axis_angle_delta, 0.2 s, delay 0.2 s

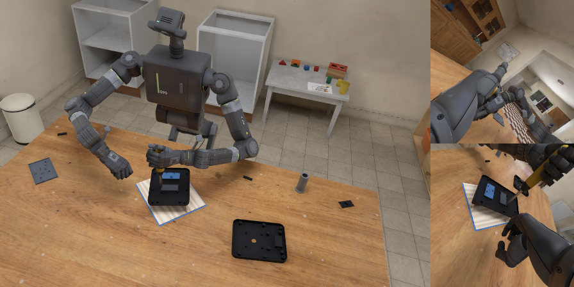R 483 -72 102, 0 0 -100, -1 100 0, 4, tips 17 33 107, 18 61 108, 7 44 74, -10 40 66, -21 39 59. L 453 45 282, -19 -97 12, -97 17 -16, 0, tips 66 -95 79, 21 -45 80, 5 -41 77, -11 -41 76, -29 -48 75. Base. Camera 1317 509 1126, -75 -17 -65, -28 96 7

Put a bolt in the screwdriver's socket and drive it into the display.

right position: 0.0 0.0 0.0; gripper: 0.4; index: 0.0 -0.1 0.0; middle: 0.0 0.0 0.0; ring: 0.0 0.1 -0.1; little: 0.0 0.0 0.0
left position: 0.0 0.0 -0.7; rotation: 0.95 -0.27 -0.14 0.3; thumb: -0.1 -0.1 0.1; index: 0.0 0.0 -0.3; middle: 0.0 0.0 -0.5; ring: 0.0 0.0 -0.4; little: 0.0 0.0 -0.1
base: 0.0 0.0 0.0
